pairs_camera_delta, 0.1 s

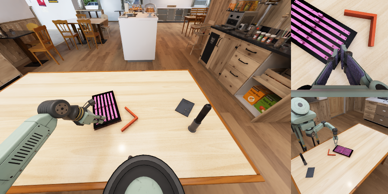R -263 130 573, 27 35 90, 82 40 -40, 6. Base. Head -2 45. Camera 567, 0 -71 -71

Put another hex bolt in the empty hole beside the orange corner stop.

position x=+21 y=-13 z=+14 rotation rx=-6.8 ry=-13.0 rz=-8.8 grip=-2
